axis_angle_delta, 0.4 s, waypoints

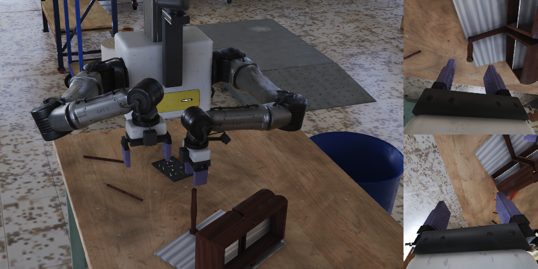R 582 -217 364, 0 0 -100, 0 100 0, 94. L 471 -41 214, -1 0 -100, 100 3 -1, 60. Base. Camera 1958 -574 1174, -83 31 -46, 33 94 2

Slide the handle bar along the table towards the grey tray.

right position: 0.0 0.0 0.1
left position: -0.1 -0.5 -6.1; rotation: 0.00 0.00 -1.00 1.5
